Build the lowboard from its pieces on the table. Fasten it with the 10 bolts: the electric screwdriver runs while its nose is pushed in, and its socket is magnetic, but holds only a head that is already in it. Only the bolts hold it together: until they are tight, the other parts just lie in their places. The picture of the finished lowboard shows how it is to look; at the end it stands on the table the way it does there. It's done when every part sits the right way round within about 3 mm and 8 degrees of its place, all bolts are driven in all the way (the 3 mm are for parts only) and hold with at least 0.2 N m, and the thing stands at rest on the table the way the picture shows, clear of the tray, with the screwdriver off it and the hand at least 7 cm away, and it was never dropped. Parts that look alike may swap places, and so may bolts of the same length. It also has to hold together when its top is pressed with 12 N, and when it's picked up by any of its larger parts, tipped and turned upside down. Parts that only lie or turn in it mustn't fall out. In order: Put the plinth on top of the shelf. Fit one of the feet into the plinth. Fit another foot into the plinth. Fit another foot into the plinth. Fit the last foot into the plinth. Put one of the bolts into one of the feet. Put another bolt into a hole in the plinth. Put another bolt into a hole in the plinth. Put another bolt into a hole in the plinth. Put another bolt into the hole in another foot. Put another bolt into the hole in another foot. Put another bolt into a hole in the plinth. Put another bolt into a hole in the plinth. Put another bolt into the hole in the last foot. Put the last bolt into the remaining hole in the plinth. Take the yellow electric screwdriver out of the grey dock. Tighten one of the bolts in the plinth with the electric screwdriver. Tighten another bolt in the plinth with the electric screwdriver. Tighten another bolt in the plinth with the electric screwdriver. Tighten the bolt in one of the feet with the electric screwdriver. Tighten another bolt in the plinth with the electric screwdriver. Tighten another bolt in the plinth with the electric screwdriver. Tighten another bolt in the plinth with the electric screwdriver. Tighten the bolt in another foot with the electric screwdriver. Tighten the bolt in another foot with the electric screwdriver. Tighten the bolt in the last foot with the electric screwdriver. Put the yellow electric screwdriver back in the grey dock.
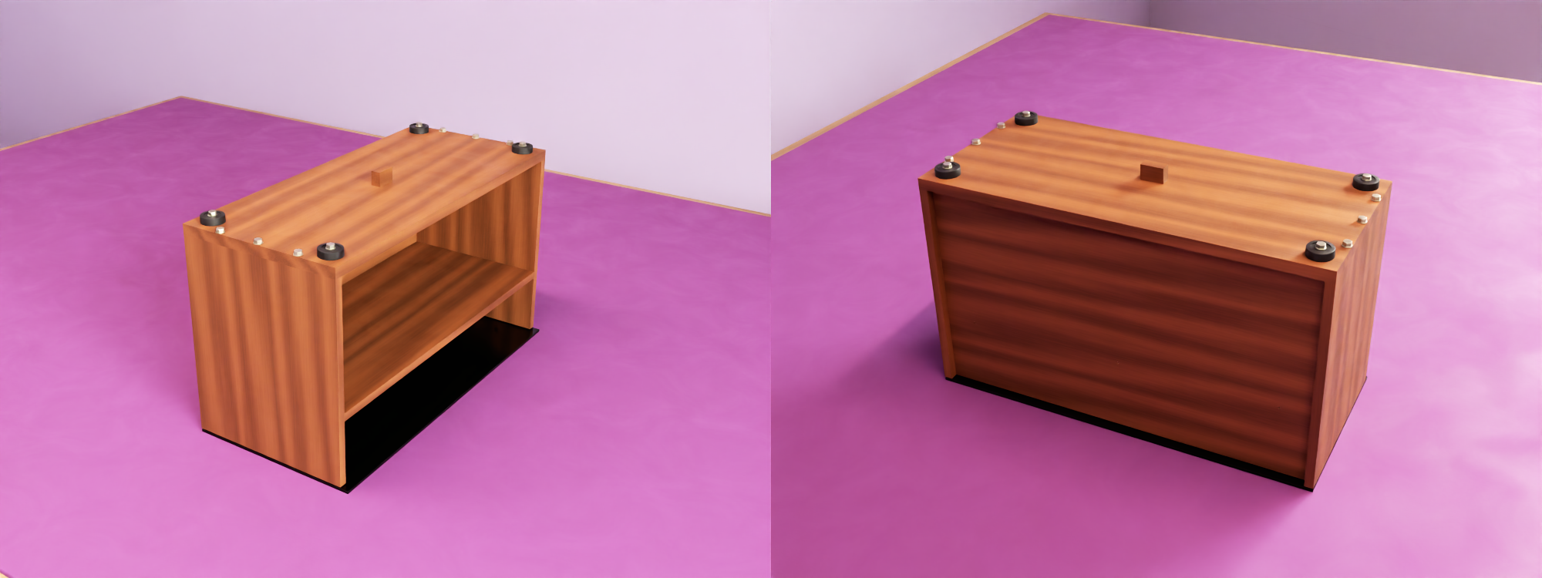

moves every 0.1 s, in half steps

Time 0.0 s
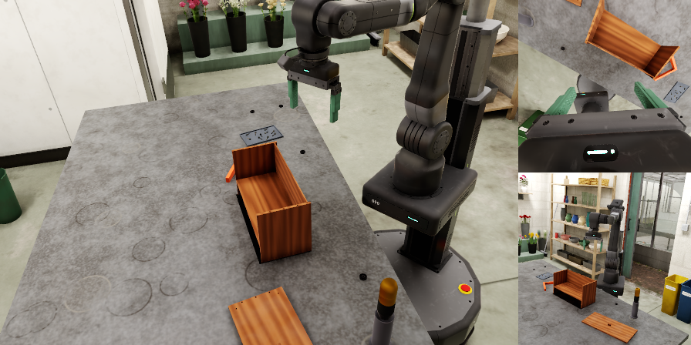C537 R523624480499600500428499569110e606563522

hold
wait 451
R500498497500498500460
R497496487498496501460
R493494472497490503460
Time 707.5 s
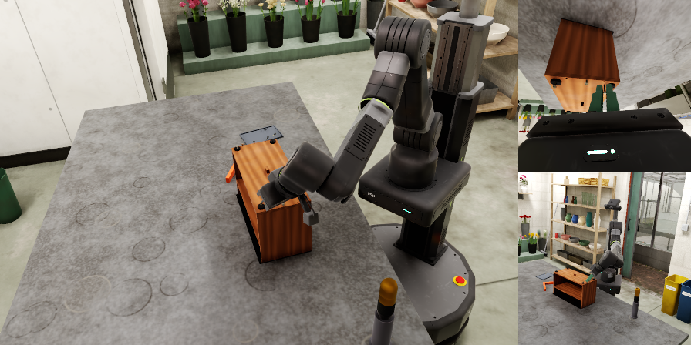C537 R494665447465580549418499443006e572583481

R501506502
R501506502
R501506502
R501504502
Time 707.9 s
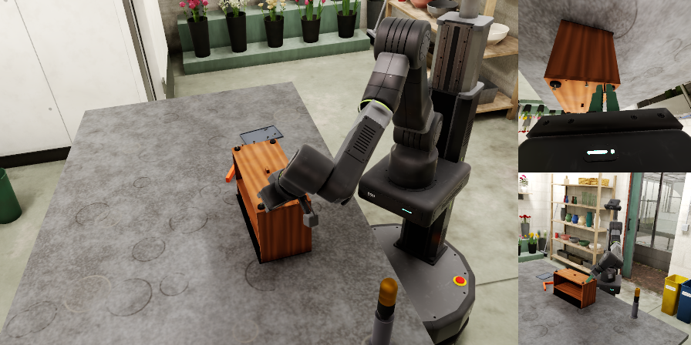C537 R494667447465580549418499443006e571584480

R500504503
hold
hold
R501500502501500502500
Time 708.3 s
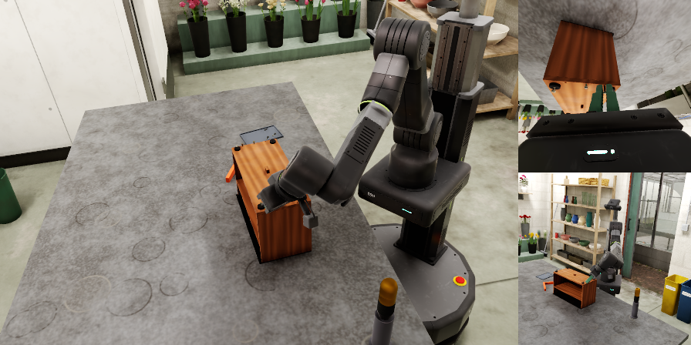C537 R494667447465580549418499443006e571584480

hold
hold
hold
hold
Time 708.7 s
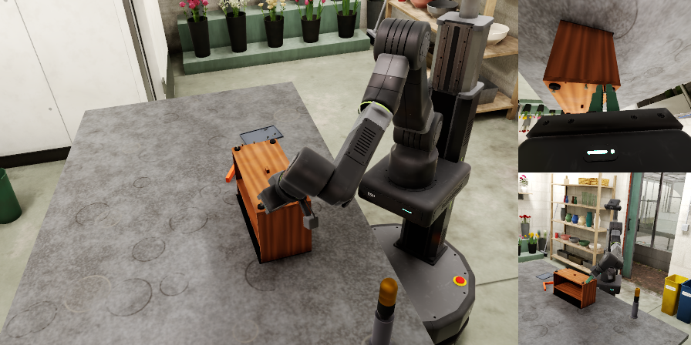C537 R494668447465580549418499443006e571584480

hold
hold
hold
hold
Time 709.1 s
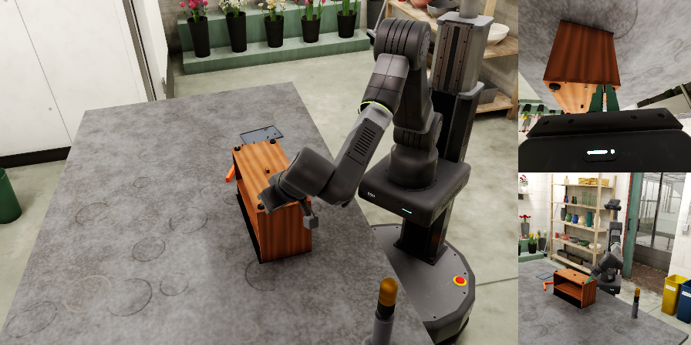C537 R494668447465580549418499443006e571584480

hold
hold
hold
hold
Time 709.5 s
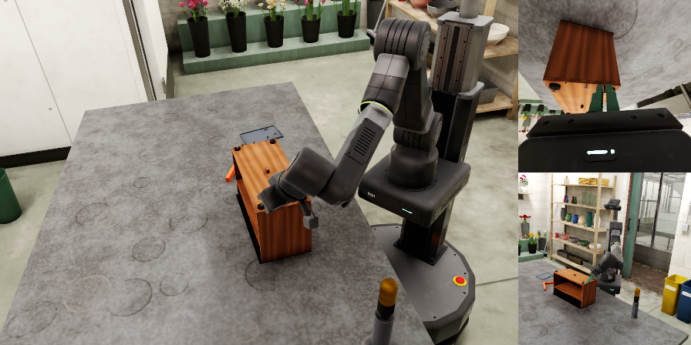C537 R494668447465580549418499443006e571584480

hold
hold
hold
hold
R501500502
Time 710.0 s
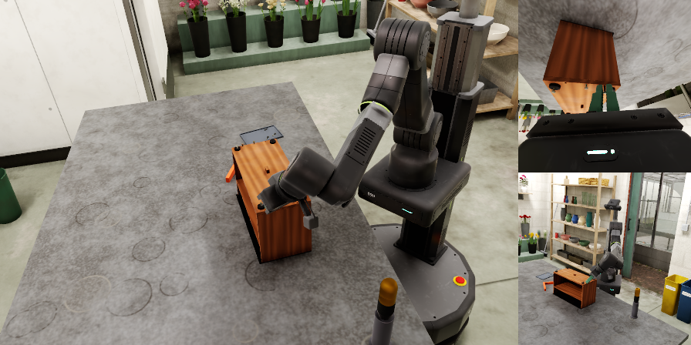C537 R494668447465580549418499443006e571584480

R501504502
R500508503
R500508503500500500514
R501504502500500500505
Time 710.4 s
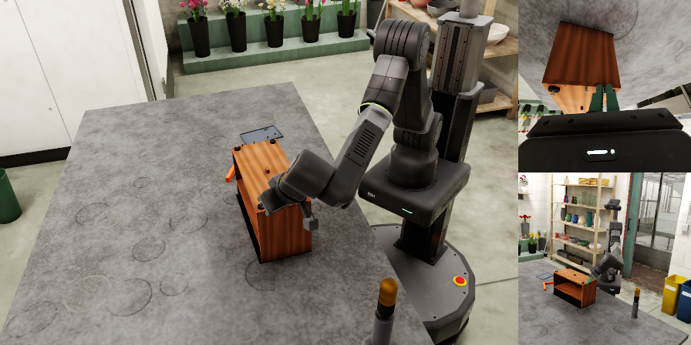C537 R494669447465580549418499443006e571584479

hold
hold
R503504507
hold
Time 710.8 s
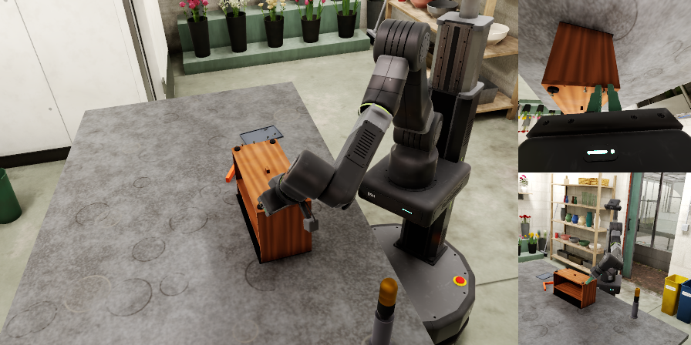C537 R494669447465580549418499443010e571584479

hold
hold
hold
hold
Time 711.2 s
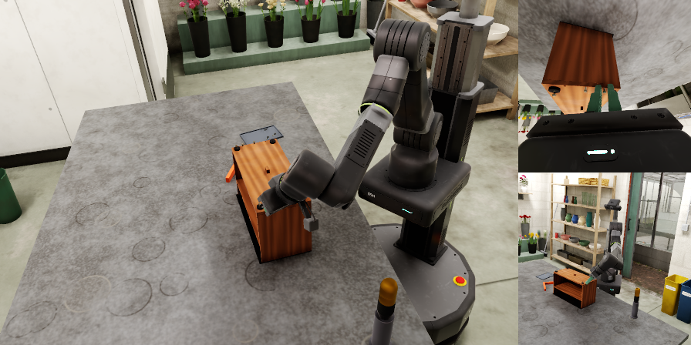C537 R494669447465580549418499443011e571584479

hold
hold
hold
hold
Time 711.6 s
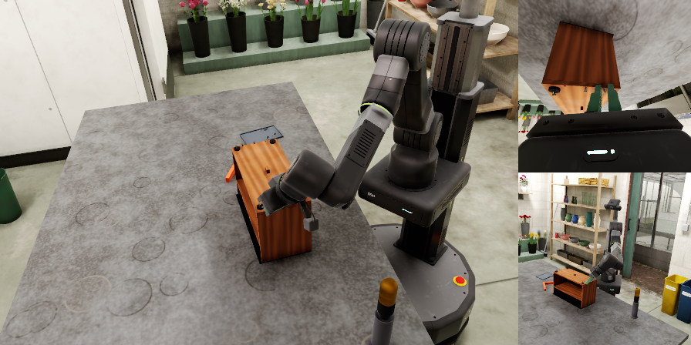C537 R494669447465580549418499443011e571584479

hold
hold
hold
hold
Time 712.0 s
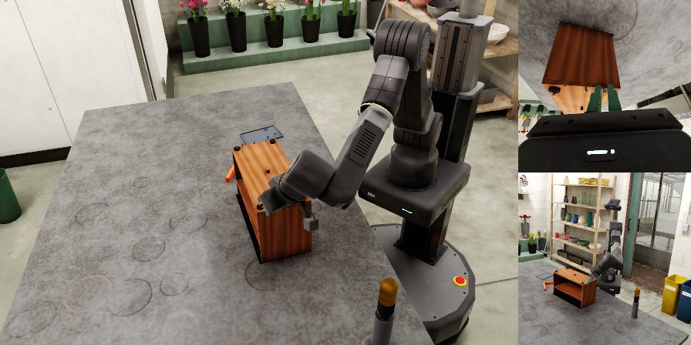C537 R494669447465580549418499443011e571584479

hold
hold
hold
hold
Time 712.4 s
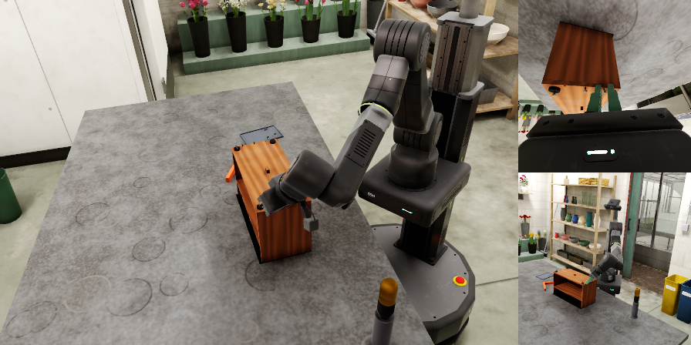C537 R494669447465580549418499443011e571584479

hold
hold
hold
hold
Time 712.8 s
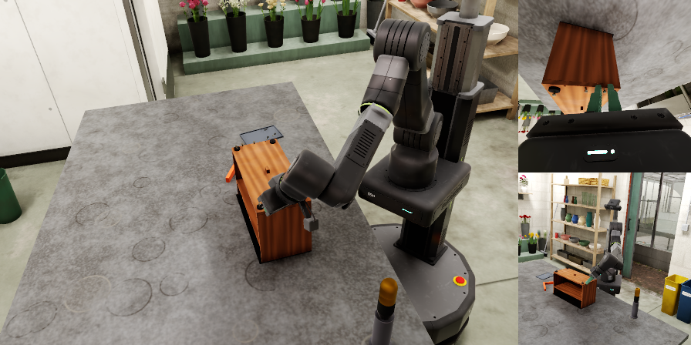C537 R494669447465580549418499443011e571584479

hold
hold
hold
hold
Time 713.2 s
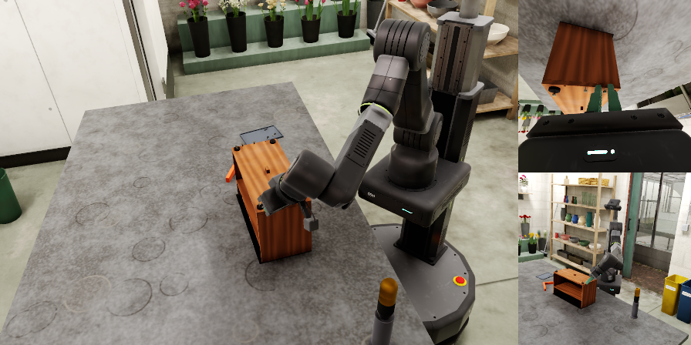C537 R494669447465580549418499443011e571584479

hold
hold
hold
hold
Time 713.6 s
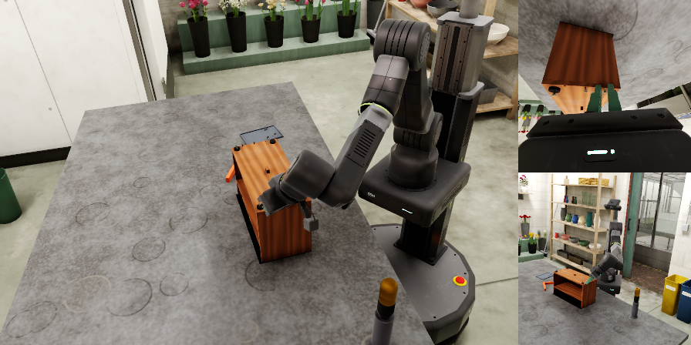C537 R494669447465580549418499443011e571584479

hold
hold
hold
hold
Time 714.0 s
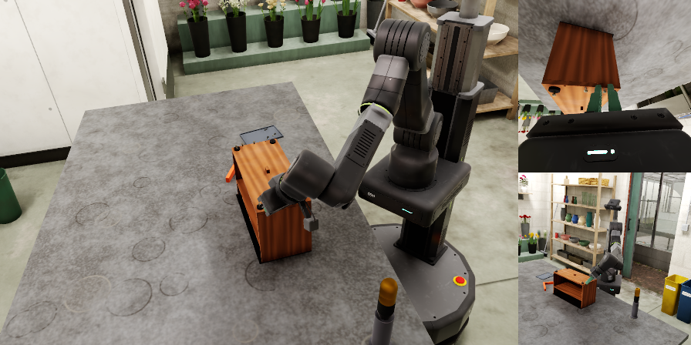C537 R494669447465580549418499443011e571584479

hold
hold
hold
hold
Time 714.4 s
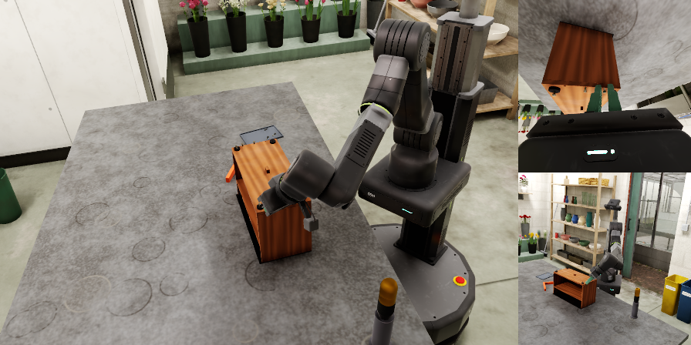C537 R494669447465580549418499443011e571584479

hold
hold
hold
hold
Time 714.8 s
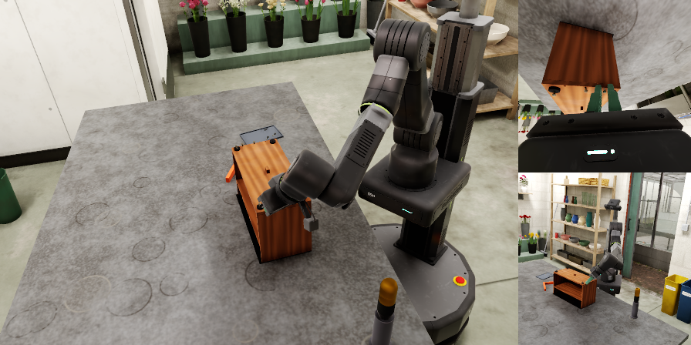C537 R494669447465580549418499443011e571584479

hold
hold
hold
hold
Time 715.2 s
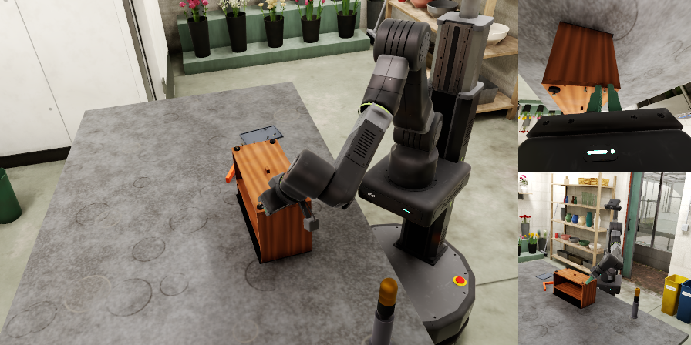C537 R494669447465580549418499443011e571584479

R503496503
R504486502
R504476499
R505470496
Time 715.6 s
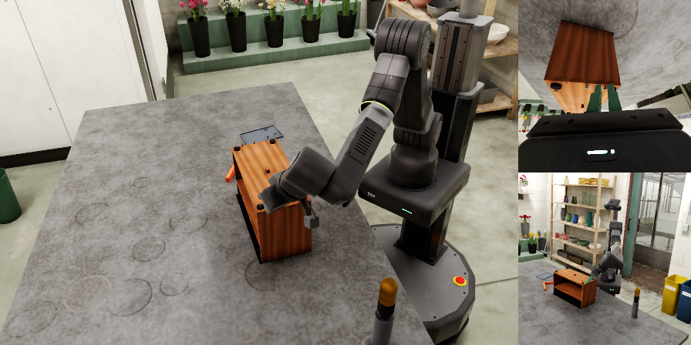C537 R495667447465580549418499443011e572584480

R503474500499500498500
R502480509497500497500
R501482527493502495500
R502478550491504492500
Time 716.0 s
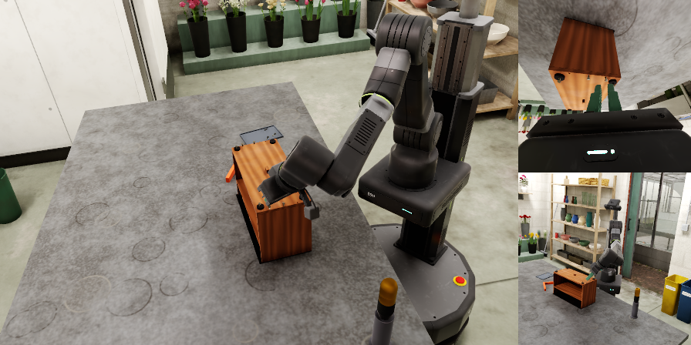C537 R495662449467581548417500444011e573581483

R504472572486508489500
R510472585483510485500
R513472592481510482500
R513476598481512482500
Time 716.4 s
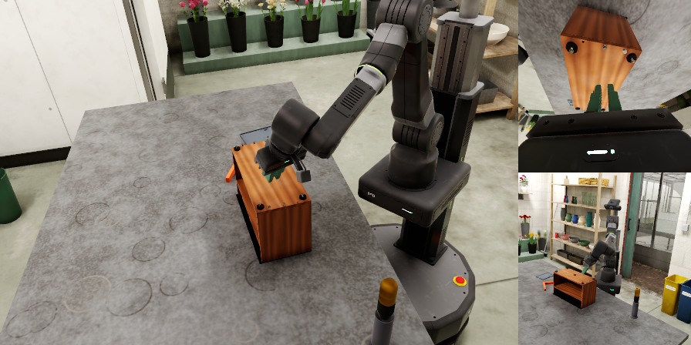C537 R497657466478589539414502449011e576574498

R512482601482514484500
R512486601480516485500
R513490598479516486500
R508496599480518488500
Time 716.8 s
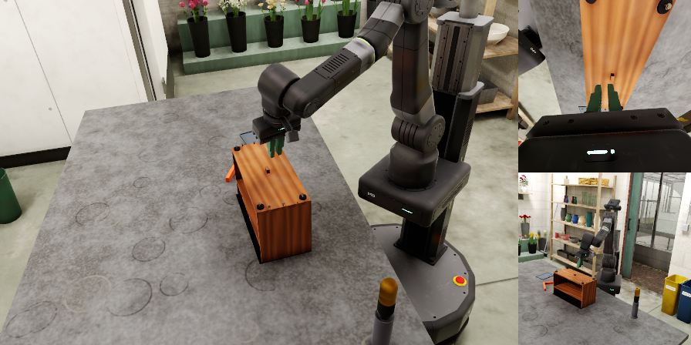C537 R498654484491595528410504457011e580568512

R504502600478518489500
R501506600477520490500
R501508600478522492500
R503512598479524494500
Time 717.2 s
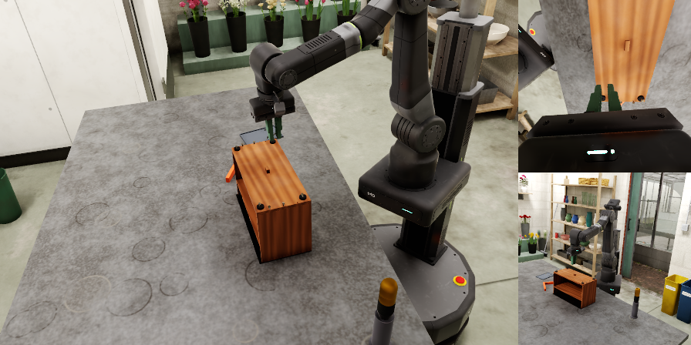C537 R499655508502599510405505471011e582566522

R505514599478524495500
R505514599479524496500
R504518597477526498500
R502524594477526498500
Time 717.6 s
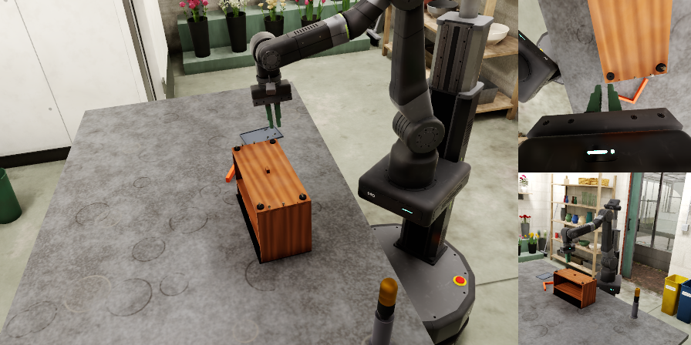C537 R499658527506600495401505485011e582566530

R498526592479526499500
R499528591478528502500
R503530593478528502500
R506532593480528504500
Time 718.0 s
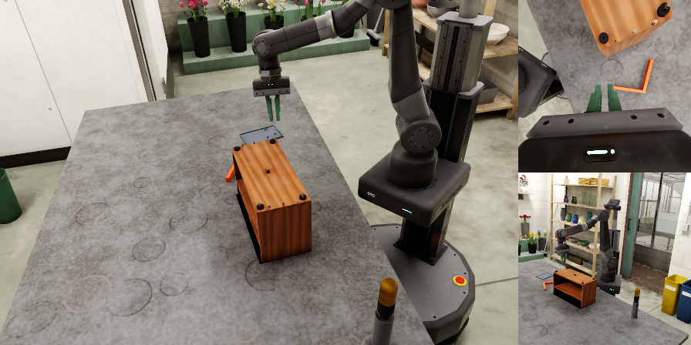C537 R499665550502597475400504507011e577567537

R502538591479526506500
R501540590479526506500
R497542588479526506500
R496546583481526508500
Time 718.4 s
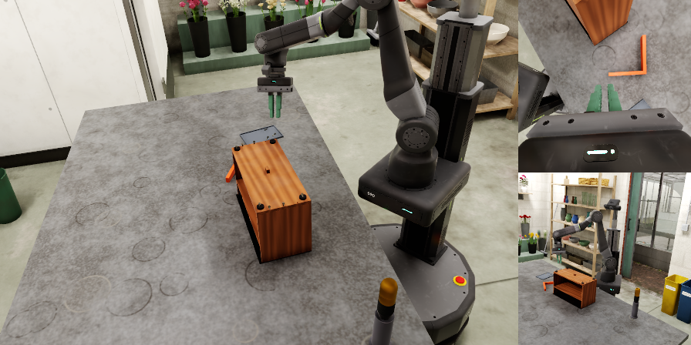C537 R499674569492591460404503526011e570571549

R494550582482526509500
R496550581482524509500
R496552581482524512500
R493556580482524512500
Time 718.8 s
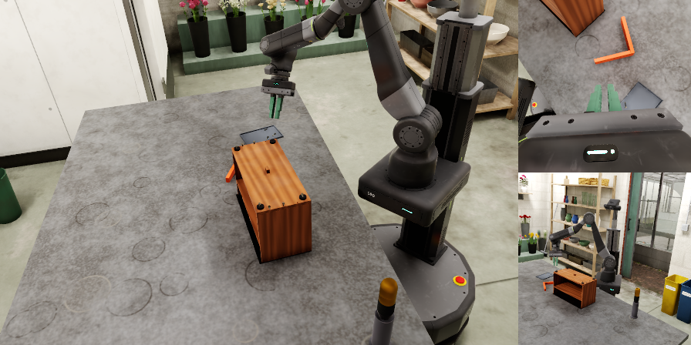C537 R498685587477584450410501543011e563577564

R495564576483522511500
R497568569484522513500
R498570561486520511500
R498568551488516510500
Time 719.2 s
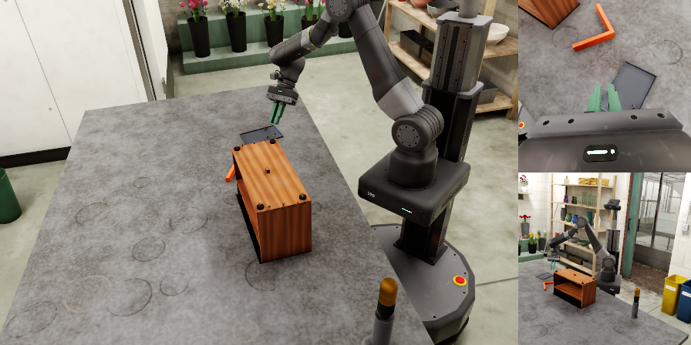C537 R497699602463575445418500557011e557588581

R496560537492512509500
R500544518497508505500
R503526503
hold
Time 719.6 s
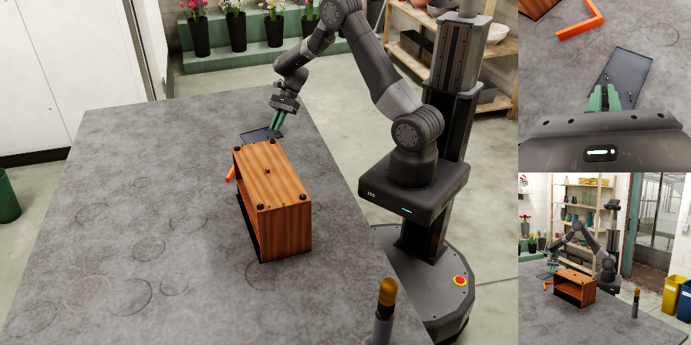C537 R497709608456571444421499561011e554595589

hold
hold
hold
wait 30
R500502497
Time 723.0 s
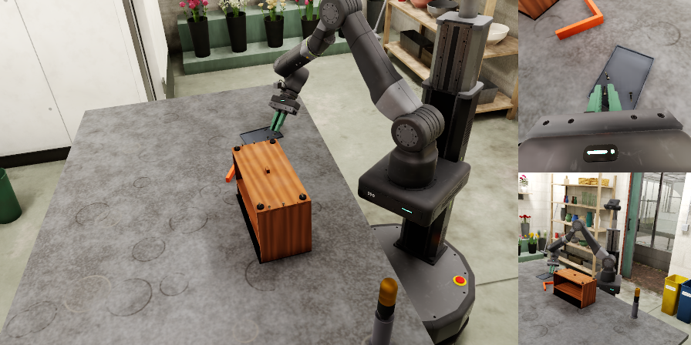C537 R497709608456571445421499561011e554595589

R499506496
R499510496
R500510497
R502508499
